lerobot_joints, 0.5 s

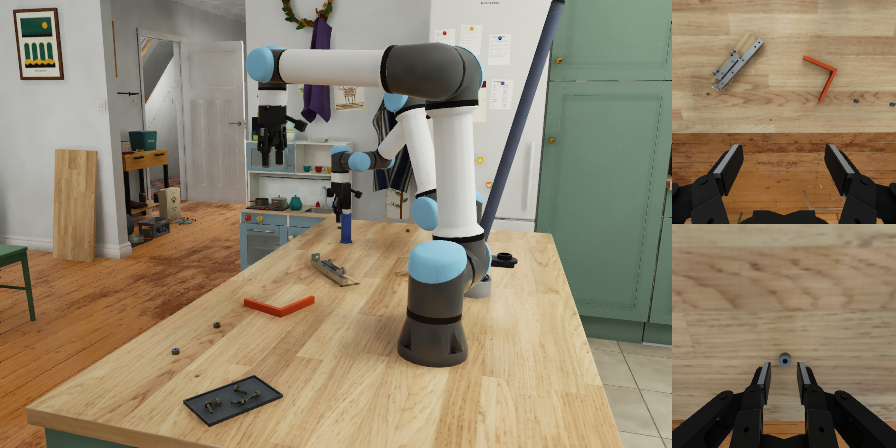R joints -38 23 108 131 90 -38, 587 -658 53, 0 0 -100, 0 100 0, 30. L joints 16 6 81 87 90 16, 541 146 364, 0 1 -100, 0 100 1, 85. Camera -58 1540 522, 28 -94 -21, -96 -29 1
{"right_j1.pos": -37.6, "right_j2.pos": 23.5, "right_j3.pos": 108.0, "right_j4.pos": 131.4, "right_j5.pos": 90.2, "right_j6.pos": -37.6, "right_grip.pos": 35, "left_j1.pos": 15.7, "left_j2.pos": 6.2, "left_j3.pos": 81.0, "left_j4.pos": 87.3, "left_j5.pos": 90.0, "left_j6.pos": 15.6, "left_grip.pos": 100}

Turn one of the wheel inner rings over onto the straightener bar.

{"right_j1.pos": -37.6, "right_j2.pos": 24.3, "right_j3.pos": 108.5, "right_j4.pos": 132.7, "right_j5.pos": 90.0, "right_j6.pos": -37.6, "right_grip.pos": 34, "left_j1.pos": 15.7, "left_j2.pos": 6.3, "left_j3.pos": 81.0, "left_j4.pos": 87.3, "left_j5.pos": 90.0, "left_j6.pos": 15.7, "left_grip.pos": 100}
